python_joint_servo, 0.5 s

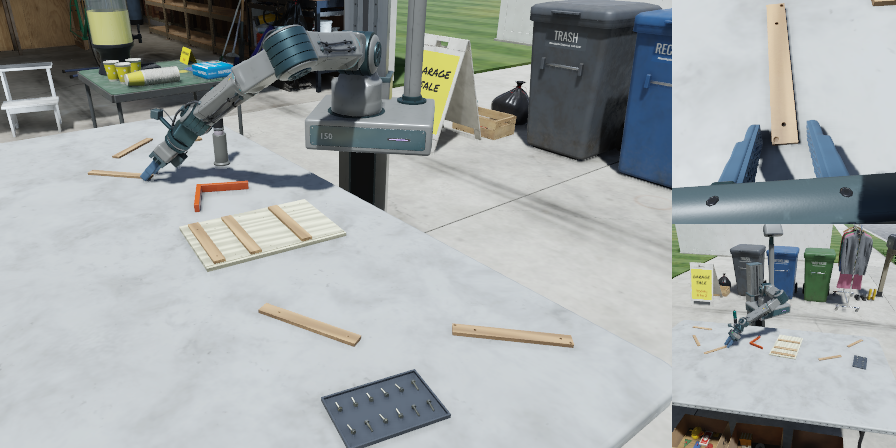R joints 9 79 -60 112 -39 -25 -68, 316 -529 16, -1 -71 -71, -100 2 0, 40. Torso joints 514. Base. Camera 1607 221 556, -88 -16 -44, -18 98 0
arm.servo_j([0.160, 1.375, -1.046, 1.958, -0.684, -0.434, -1.186])
arm.gripper.move(0.040)
torso.move(0.514)
base.move(0.000, 0.000, 0.000)

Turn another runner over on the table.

arm.servo_j([0.160, 1.375, -1.046, 1.957, -0.683, -0.434, -1.185])
arm.gripper.move(0.025)
